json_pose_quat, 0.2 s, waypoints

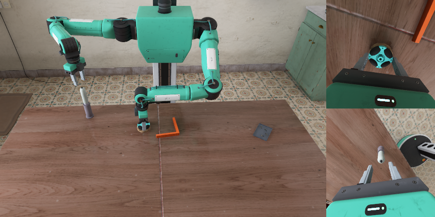R 370 -471 266, -1 0 -100, -90 43 0, 48. L 470 -126 35, -1 -1 -100, 99 16 -1, 71. Base. Camera 1443 -4 989, -76 -1 -65, 0 100 0
{"right": {"position": [0.370, -0.471, 0.266], "rotation": [0.003, 0.535, -0.845, 0.000], "gripper": 0.048}, "left": {"position": [0.470, -0.126, 0.035], "rotation": [0.001, -0.649, -0.761, 0.004], "gripper": 0.071}, "base": [0.000, 0.000, 0.000]}

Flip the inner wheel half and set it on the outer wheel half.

{"left": {"position": [0.470, -0.125, 0.034], "rotation": [0.002, -0.649, -0.761, 0.004], "gripper": 0.085}}
